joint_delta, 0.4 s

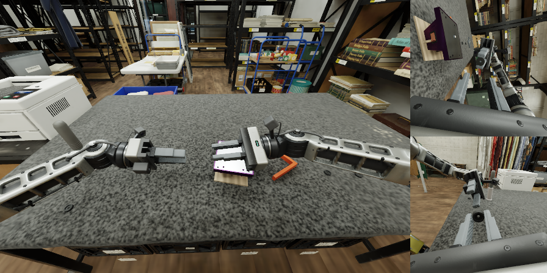R joints 68 58 -87 111 -16 36 -114, 396 -43 175, 1 99 -14, 95 3 30, 22. L joints 40 56 -55 112 -35 44 -15, 382 54 174, 0 -100 -8, -37 -7 92, 36. Torso joints 332. Base. Camera 125 -3 456, 77 -2 -64, -3 -100 0

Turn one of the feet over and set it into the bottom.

R816439271427228585924478 L537647492521404600490500 B500500500
